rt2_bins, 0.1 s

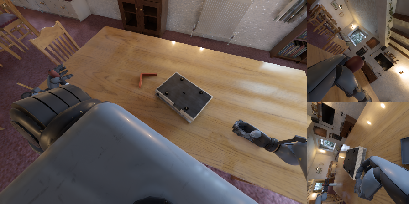R 434 -223 133, -50 86 8, 72 47 -52, 0, tips 17 39 107, 24 50 109, 6 44 72, -13 41 65. L 177 733 175, 99 -11 2, -11 -99 -1, 91, tips 20 8 124, 28 -99 125, 6 -100 125, -17 -98 123. Base. Head 35 62. Camera 103 37 650, 38 27 -88, 57 -82 0

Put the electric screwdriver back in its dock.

0 128 128 128 128 128 128 255 128 128 128 128 128 128 128 128 128 128 128 128 128 128 128 128 128 128 0 128 128 128 128 126 127 128 128 128 128 123 127 128 128 128 128 128
